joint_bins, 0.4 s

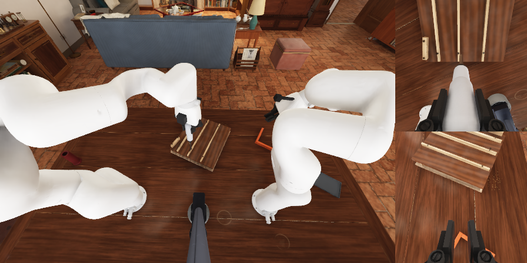R joints -93 -24 58 128 48 97 39, 415 -354 250, 0 64 -77, 100 0 0, 17. L joints 25 -22 20 128 8 73 16, 308 52 287, 0 -1 -100, -42 -91 1, 34. Camera -87 2 799, 59 2 -81, 3 -100 0

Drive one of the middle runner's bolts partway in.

128 128 128 128 128 128 128 48 127 126 126 129 128 129 125 0
